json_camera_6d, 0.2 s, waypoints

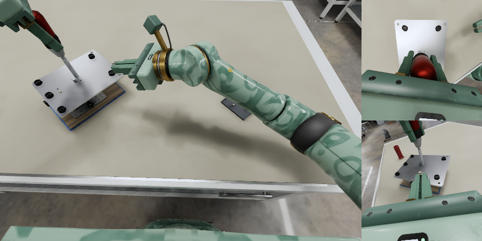R -158 -135 425, -92 -9 38, 28 -83 48, 3. L -314 -196 415, 23 35 91, 56 71 -42, 36. Base. Camera 454, 0 -51 -86
{"right": {"position": [-0.158, -0.135, 0.425], "rotation": [-0.270, -0.550, -0.791, 0.278, -0.831, 0.483], "gripper": 0.003}, "left": {"position": [-0.314, -0.196, 0.415], "rotation": [0.796, -0.605, 0.036, 0.562, 0.714, -0.418], "gripper": 0.036}, "base": [0.000, 0.000, 0.000]}

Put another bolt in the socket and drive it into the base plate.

{"right": {"position": [-0.158, -0.134, 0.425], "rotation": [-0.270, -0.549, -0.791, 0.277, -0.831, 0.482], "gripper": 0.000}, "left": {"position": [-0.313, -0.201, 0.406], "rotation": [0.796, -0.604, 0.038, 0.561, 0.714, -0.418], "gripper": 0.000}, "base": [0.000, 0.000, 0.000]}
